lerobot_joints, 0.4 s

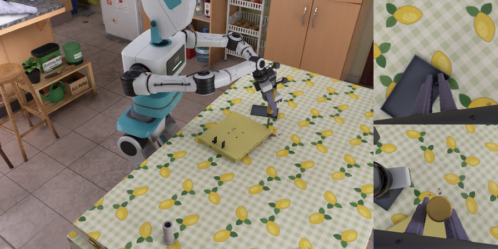R joints 97 -7 -97 57 -95 68 -143, 593 131 179, 35 20 -91, 50 -86 0, 31. L joints 81 37 -98 75 71 -74 90, 588 297 18, 18 19 -96, 73 -69 0, 12. Torso joints 328. Base. Camera 769 -1335 1153, -32 73 -61, 92 39 -2
{"right_j1.pos": 96.7, "right_j2.pos": -7.4, "right_j3.pos": -96.5, "right_j4.pos": 57.1, "right_j5.pos": -94.6, "right_j6.pos": 67.9, "right_j7.pos": -143.3, "right_grip.pos": 24, "left_j1.pos": 80.8, "left_j2.pos": 37.3, "left_j3.pos": -98.4, "left_j4.pos": 75.4, "left_j5.pos": 70.7, "left_j6.pos": -73.9, "left_j7.pos": 89.8, "left_grip.pos": 10, "t1.pos": 327.6, "forward.pos": 0.0, "left.pos": 0.0, "turn_left.pos": 0.0}

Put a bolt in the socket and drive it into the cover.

{"right_j1.pos": 97.7, "right_j2.pos": -7.4, "right_j3.pos": -95.8, "right_j4.pos": 56.7, "right_j5.pos": -93.8, "right_j6.pos": 68.9, "right_j7.pos": -144.0, "right_grip.pos": 0, "left_j1.pos": 80.8, "left_j2.pos": 37.3, "left_j3.pos": -98.4, "left_j4.pos": 75.3, "left_j5.pos": 70.7, "left_j6.pos": -73.9, "left_j7.pos": 89.8, "left_grip.pos": 10, "t1.pos": 327.6, "forward.pos": 0.1, "left.pos": 0.0, "turn_left.pos": 0.0}
